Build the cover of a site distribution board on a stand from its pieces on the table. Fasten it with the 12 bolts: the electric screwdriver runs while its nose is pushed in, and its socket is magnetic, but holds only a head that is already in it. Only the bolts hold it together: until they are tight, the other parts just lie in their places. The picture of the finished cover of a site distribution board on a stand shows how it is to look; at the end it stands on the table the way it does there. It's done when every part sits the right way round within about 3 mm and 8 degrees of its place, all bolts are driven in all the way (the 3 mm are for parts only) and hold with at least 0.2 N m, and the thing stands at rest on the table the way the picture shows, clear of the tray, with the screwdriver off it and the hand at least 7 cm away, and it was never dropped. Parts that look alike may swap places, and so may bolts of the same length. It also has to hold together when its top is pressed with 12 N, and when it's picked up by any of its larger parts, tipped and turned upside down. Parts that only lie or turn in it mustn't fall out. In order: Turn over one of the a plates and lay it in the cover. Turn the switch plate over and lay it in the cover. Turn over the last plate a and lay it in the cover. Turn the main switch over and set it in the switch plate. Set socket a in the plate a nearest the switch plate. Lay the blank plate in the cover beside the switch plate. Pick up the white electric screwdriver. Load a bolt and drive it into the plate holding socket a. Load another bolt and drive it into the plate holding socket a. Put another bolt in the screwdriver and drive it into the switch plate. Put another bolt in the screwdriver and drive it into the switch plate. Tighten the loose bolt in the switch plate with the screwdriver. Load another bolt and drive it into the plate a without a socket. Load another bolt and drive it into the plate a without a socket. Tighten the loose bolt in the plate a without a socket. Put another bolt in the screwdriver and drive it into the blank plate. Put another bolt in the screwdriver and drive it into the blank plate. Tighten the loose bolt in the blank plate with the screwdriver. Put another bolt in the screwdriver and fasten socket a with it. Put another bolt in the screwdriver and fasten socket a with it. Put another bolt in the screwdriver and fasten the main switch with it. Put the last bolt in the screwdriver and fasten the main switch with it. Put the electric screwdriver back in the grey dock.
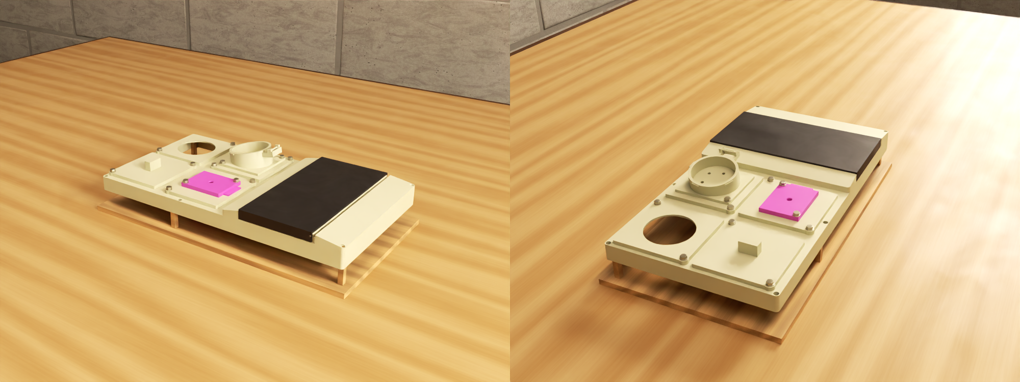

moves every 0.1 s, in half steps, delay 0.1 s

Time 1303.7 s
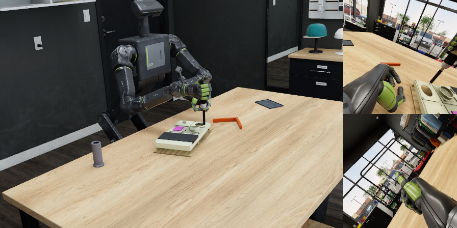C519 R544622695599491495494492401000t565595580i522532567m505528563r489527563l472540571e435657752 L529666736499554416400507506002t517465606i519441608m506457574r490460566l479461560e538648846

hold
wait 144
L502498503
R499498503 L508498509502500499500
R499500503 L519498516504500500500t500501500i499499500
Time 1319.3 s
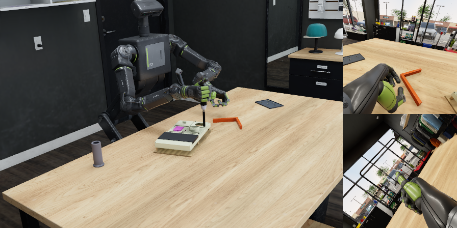C519 R544624695599491495494492401000t565595580i522532567m505528563r489527563l472540571e435658753 L557668756500572430401511512003t517466606i518440608m506456574r490460566l479461560e555641864

R498506501 L586506555520504495500
L589506558520504495500
L586504560520504495500e526464550
R498506501 L581504558520504495500
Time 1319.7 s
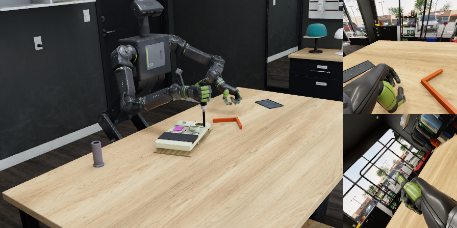C519 R544624695600492495494492401000t565595580i522532567m505528563r489527563l472540572e435658753 L579671770501583444402513517003t517466606i518440608m506456574r490460566l479461560e564632878

R498506501 L579504557519502493500
L579502557519502493500e516468534
L580500554520504495500
R498506501 L583500550520504495500
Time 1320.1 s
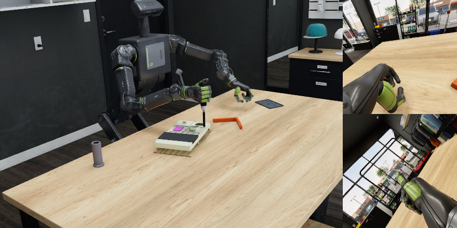C519 R544625695600492495494492401000t565595580i522532567m505528563r489527563l472540572e435658753 L597672783504590457403514521003t517466606i518440608m506456574r490460566l479461560e567625886

L581502549520502495500
L583504550520502495500
R498508501 L584504552520502495500e508476509
L583506555520504495500
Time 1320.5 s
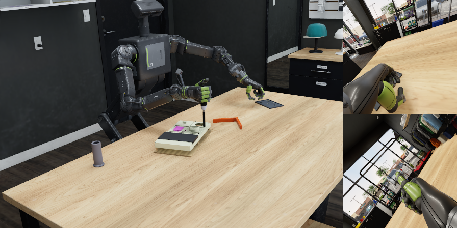C519 R544625695600492495494491401000t565595580i522532567m505528563r489527563l472540571e435658753 L615674795506595471404514525003t517466606i518440608m506456574r490460566l479461560e569620889

R499508498 L586506555519504493500
L586506555519502493500
R498508501 L573506549517502494500e501486490
L558502542516502495500
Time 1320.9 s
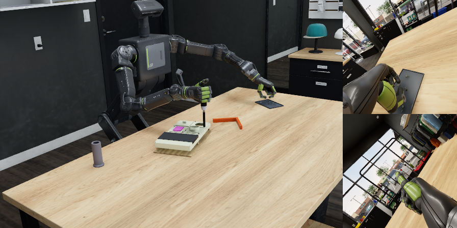C519 R545625695600492495494491401000t565595580i522532567m505528563r489527563l472540571e435659753 L632675806509598483405514529003t517466606i518440608m506456574r490460566l479461560e570618889

L542500530511502495500
R497510499 L523502519508502498500
L510498508
L502498503
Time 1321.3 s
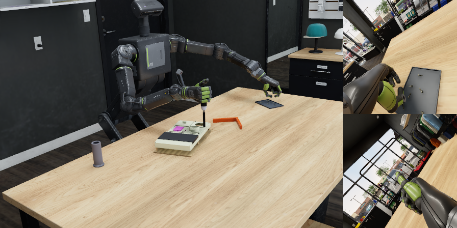C519 R545625695600492495494491401000t565595580i522532567m505528563r489527563l472540571e435658753 L640676812511599491406513532003t517466606i518440608m506456574r490460566l479461560e570616887

R497510499 L498498501
hold
R497510499
R497510499
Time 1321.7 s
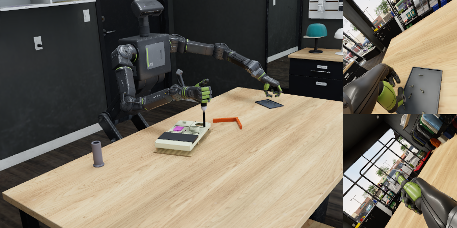C519 R545625695600492495494491401000t565595580i522532567m505528563r489527563l472540571e435658754 L640676812511599491406513532003t517466606i518440608m506456574r490460566l479461560e570616887

hold
hold
hold
Rl500500499
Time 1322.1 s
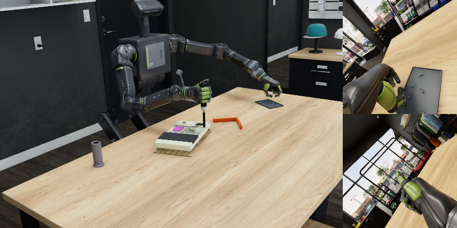C519 R545626695600492495495491401000t565595580i522532567m505528563r489527562l472539571e435658753 L640676812511599491406513532003t517466606i518440608m506456574r490460566l479461560e570616887

hold
hold
hold
hold
